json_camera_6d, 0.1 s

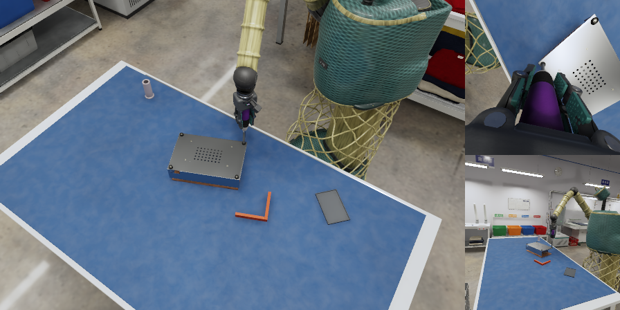R 50 -142 1500, 2 60 80, -93 31 -21, 35. Base. Camera 2132, -1 -59 -81
{"arm": {"position": [0.050, -0.142, 1.500], "rotation": [0.377, 0.740, -0.556, -0.926, 0.313, -0.212], "gripper": 0.035}, "base": [0.000, 0.000, 0.000]}

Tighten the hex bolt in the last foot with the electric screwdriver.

{"arm": {"position": [0.050, -0.142, 1.500], "rotation": [0.377, 0.741, -0.555, -0.926, 0.312, -0.212], "gripper": 0.025}, "base": [0.000, 0.000, 0.000]}
